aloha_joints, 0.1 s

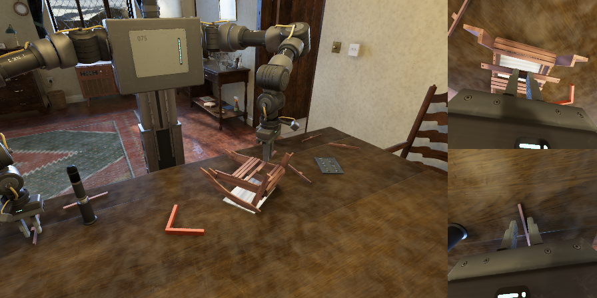R joints 70 70 -122 92 -39 -8 -73, 339 -554 33, -1 0 -100, 5 -100 0, 22. L joints 93 31 -114 96 -67 0 6, 529 250 197, 0 1 -100, 51 -86 -1, 17. Torso joints 846. Base. Camera 1181 -246 657, -79 39 -47, 45 89 -2
[1.619, 0.533, -1.998, 1.673, -1.174, -0.002, 0.100, 0.15, 1.215, 1.228, -2.132, 1.604, -0.680, -0.143, -1.276, 0.20, 0.846, 0.000, 0.000, 0.000]

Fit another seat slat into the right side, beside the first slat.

[1.560, 0.517, -2.011, 1.618, -1.132, -0.033, 0.056, 0.00, 1.215, 1.228, -2.132, 1.602, -0.679, -0.141, -1.277, 0.20, 0.846, 0.000, 0.000, 0.000]
